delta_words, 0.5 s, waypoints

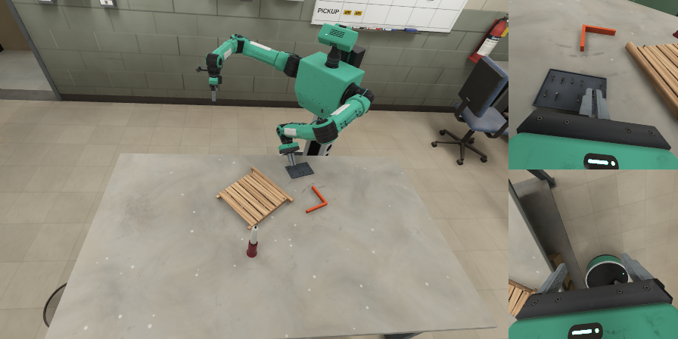R -174 875 1437, 0 100 0, 0 0 100, 106. L 309 1085 1082, 28 58 -77, -94 0 -34, 6. Base. Camera 1127, 6 73 68, 100 -8 0

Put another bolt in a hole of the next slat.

R near 1 tipaway 0 L left 68 up 42 near 80 tipaway 25 ccw 1 tipleft 9 close 6 B500500500
